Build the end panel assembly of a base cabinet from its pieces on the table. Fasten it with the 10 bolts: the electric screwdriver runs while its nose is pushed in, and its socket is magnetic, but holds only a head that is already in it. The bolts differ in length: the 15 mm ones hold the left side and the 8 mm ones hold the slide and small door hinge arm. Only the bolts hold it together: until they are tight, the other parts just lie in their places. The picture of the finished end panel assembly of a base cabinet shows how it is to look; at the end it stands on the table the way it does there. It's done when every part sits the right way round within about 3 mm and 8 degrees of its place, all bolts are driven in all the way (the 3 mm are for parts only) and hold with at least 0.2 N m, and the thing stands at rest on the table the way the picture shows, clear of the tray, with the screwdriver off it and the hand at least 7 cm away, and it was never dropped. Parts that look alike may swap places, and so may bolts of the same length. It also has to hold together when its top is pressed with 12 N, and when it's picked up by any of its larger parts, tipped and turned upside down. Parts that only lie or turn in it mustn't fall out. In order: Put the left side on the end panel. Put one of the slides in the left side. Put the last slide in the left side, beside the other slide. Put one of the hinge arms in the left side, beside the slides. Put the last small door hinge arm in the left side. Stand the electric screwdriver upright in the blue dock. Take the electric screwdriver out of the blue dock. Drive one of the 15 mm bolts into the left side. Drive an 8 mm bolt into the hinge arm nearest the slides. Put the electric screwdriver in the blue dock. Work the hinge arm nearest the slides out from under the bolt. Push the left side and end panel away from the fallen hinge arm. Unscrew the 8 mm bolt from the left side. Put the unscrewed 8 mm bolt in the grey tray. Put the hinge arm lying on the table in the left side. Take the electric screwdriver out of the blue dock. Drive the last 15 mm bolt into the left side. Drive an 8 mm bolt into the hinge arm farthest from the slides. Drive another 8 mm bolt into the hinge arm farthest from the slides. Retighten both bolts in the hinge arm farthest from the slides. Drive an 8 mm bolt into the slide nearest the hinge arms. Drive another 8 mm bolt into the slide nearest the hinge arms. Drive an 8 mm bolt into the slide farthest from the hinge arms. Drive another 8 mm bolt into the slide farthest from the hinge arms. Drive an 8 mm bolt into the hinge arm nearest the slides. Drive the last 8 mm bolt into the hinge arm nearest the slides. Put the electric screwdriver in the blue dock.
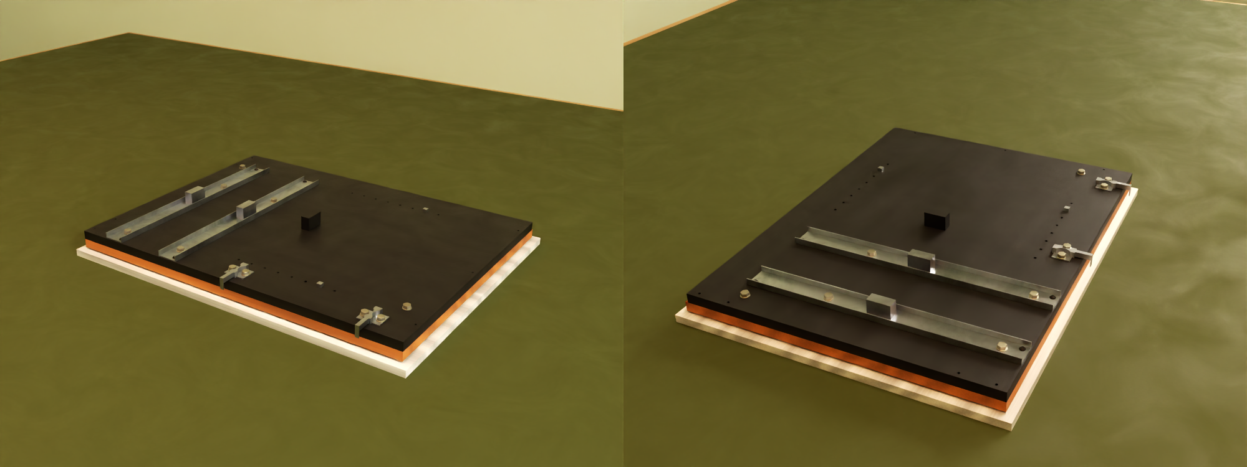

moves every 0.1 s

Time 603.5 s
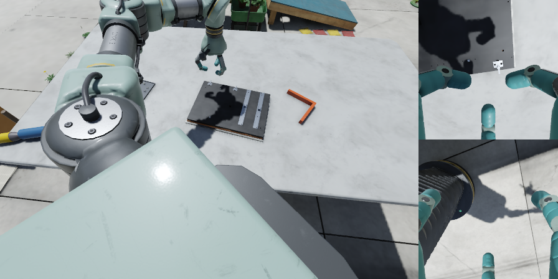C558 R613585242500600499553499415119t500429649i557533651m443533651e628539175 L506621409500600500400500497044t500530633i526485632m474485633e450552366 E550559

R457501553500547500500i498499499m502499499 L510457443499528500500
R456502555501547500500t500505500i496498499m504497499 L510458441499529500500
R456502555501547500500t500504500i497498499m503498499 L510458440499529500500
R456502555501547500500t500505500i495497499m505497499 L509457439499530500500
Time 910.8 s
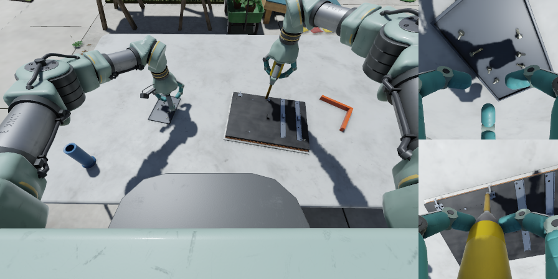C559 R558616391501600501562500422028t500475632i517511632m482511632e582545324 L458642384508600506404506528043t500530633i526485633m474485633e416565323 E500559

R501499499500443500500t501521485
R501499499500442500500t501521485
R501499499501442500500t501521485
R501499499501442500500t501521485
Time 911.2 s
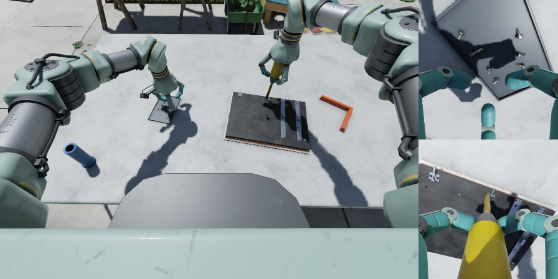C559 R559616391500600501596500471028t500475632i517511632m482510632e582545324 L458642384508600506404506528043t500530633i526485633m474485633e416565323 E500559

R501499499500443500500t501521485
R500499499500449500500t501521485
R500499499500457500500t501521485
R500499499500470500500t501521485
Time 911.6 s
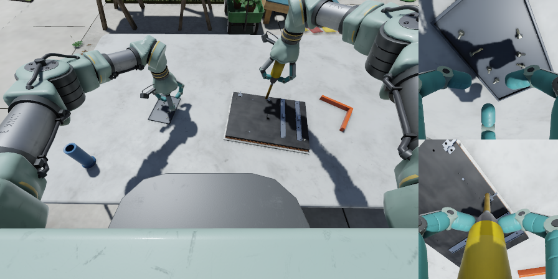C559 R559616392499600501597500525028t500475632i518511632m482510632e581544324 L458642384508600506404506528043t500530633i526485633m474485633e416565323 E500559

Rt501521485
Rt501521485
Rt501521485
Rt501521485
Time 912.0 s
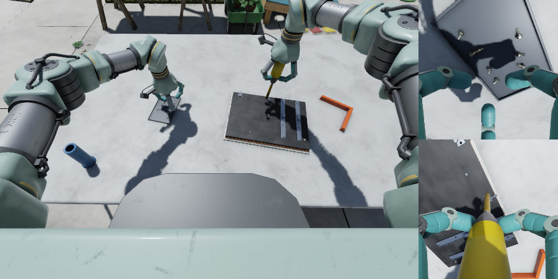C559 R559616392499600501592501539028t500475632i518511632m482510632e581544324 L458642384508600506404506528043t500530633i526485633m474485633e416565323 E500559

Rt501521485
Rt501521485
Rt501521485
Rt501521485
R500489498t501521485
R500472498t501521485
R500462499t501521485i474482475
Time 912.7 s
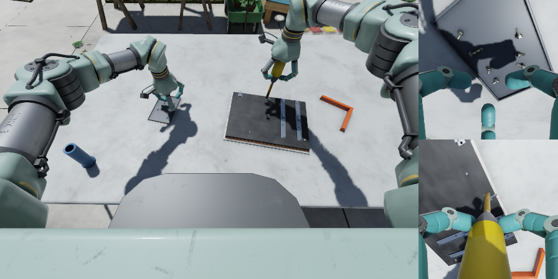C559 R562616391499600500592501539028t500475632i518510632m482510632e584544324 L461643384508600506404506528043t500530633i526485633m474485633e419566322 E500559

R500462498t501521485
R500475497t501521485
Rt501521485
Rt501521485
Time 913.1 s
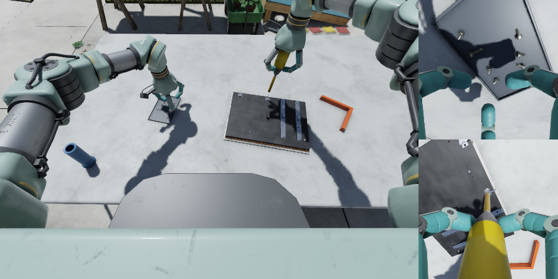C559 R559606392499600501592501539028t500475632i518510632m482510632e582538324 L458642384508600506404505528043t500530633i526485633m474485633e415565323 E500559

Rt501521485
Rt501521485
R499497497t501521485
Rt501521485
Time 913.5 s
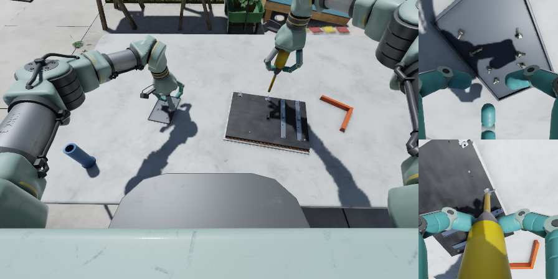C559 R562607391499600501592501539028t500475632i518510632m482510632e585539323 L461643384508600506404506528043t500530633i526485633m474485633e419566322 E500559

Rt501521485
Rt501521485
Rt501521485
Rt501521485
Rt501521485
Rt501521485
Rt501521485
Rt501521485
Rt501521485
Rt501521485
Rt501521485
Rt501521485
Rt501521485
Rt501521485
Rt501521485
Rt501521485
R500497498500499501500t501521485
R500499498500497501500t501521485
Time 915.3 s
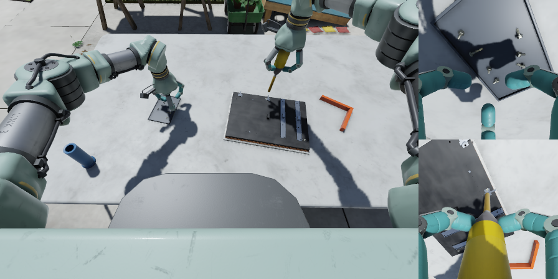C559 R562607391499600501592501540028t500475632i518510632m482510632e585539323 L461643384508600506404505528043t500530633i526485633m474485633e419566322 E500559

R500501497501494501500t501521485
R500505497501489500500t501521485
R501508497501486500500t501521485
R501509498500485500500t501521485
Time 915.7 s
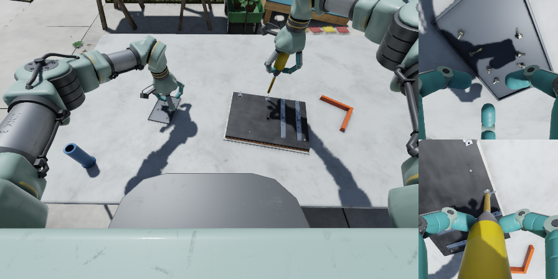C559 R559608391498600501587501549028t500475632i518510632m482510632e582539323 L458642384508600506404505528043t500530633i526485633m474485633e415565323 E500559

R501507498500487500500t501521485m522488483
R500504498500491500500t501521485
Rt501521485
Rt501521485
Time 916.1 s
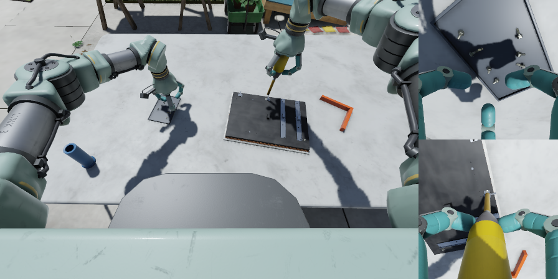C559 R563611391498600501582501557028t500475632i518510632m483511632e585541323 L461643384508600506404505528043t500530633i526485633m474485633e419566322 E500559

Rt501521485
Rt501521485
Rt501521485
Rt501521485
Rt501521485
Rt501521485
Rt501521485
Rt501521485
Rt501521485
Rt501521485
Rt501521485
Rt501521485
Rt501521485
Rt501521485
Rt501521485
Rt501521485
Rt501521485
Rt501521485
Rt501521485
Rt501521485
Rt501521485
Rt501521485
Rt501521485
Rt501521485
Rt501521485
Rt501521485m522487483
Rt501521485
Rt501521485
Rt501521485
Rt501521485
Rt501521485
Rt501521485
Rt501521485
Rt501521485
Rt501521485
Rt501521485
Rt501521485
Rt501521485
Rt501521485
Rt501521485
Rt501521485
Rt501521485
Rt501521485
Rt501521485
Rt501521485
Rt501521485
Rt501521485
Rt501521485
Rt501521485
Rt501521485
Rt501521485
Rt501521485
Rt501521485
Rt501521485
Rt501521485
Rt501521485
Rt501521485
Rt501521485
Rt501521485
Rt501521485
Rt501521485
Rt501521485
Rt501521485
Rt501521485
Rt501521485
Rt501521485
Rt501521485
Rt501521485
Rt501521485
Rt501521485
Rt501521485
Rt501521485
Rt501521485
Rt501521485
Rt501521485
Rt501521485
Rt501521485
Rt501521485
Rt501521485
Rt501521485
Rt501521485
Rt501521485
Rt501521485
Rt501521485
Rt501521485m522487482
Rt501521485
Rt501521485
Rt501521485
Rt501521485
Rt501521485
Rt501521485
Rt501521485
Rt501521485
Rt501521485
Rt501521485
Rt501521485
Rt501521485
R500498496t501521485
R500500494t501521485
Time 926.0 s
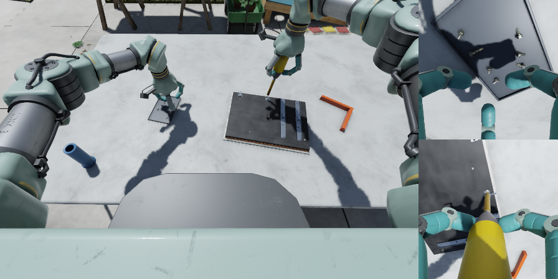C559 R563611391498600501582501558028t500475632i518510632m482511632e585541323 L461643384508600506404505528043t500530633i526485633m474485633e419566322 E500559

R499501493t501521485
R499502492t501521485
R499503492499500499500t501521485
R499503492t501521485
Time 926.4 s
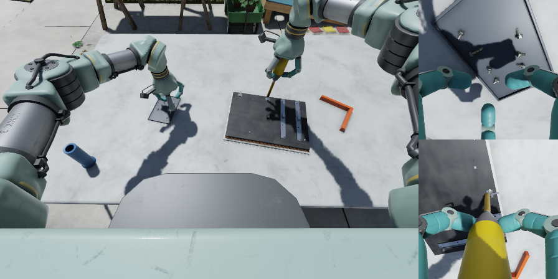C559 R559611390498600501582501558028t500475632i518510632m482511632e584540323 L458642384508600506404505528043t500530633i526485633m474485633e415565323 E500559

R499504492t501521485
R499504492t501521485
R500504492t501521485
R500504493500500499500t501521485
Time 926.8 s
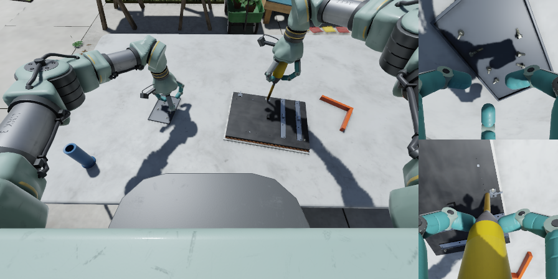C559 R563615387499600500582501558028t500475632i518510632m482511632e588542322 L461643384508600506404506528043t500530633i526485633m474485633e419566322 E500559

R500504495t501521485
R499504497t501521485
R499504499t501521485
Rt501521485
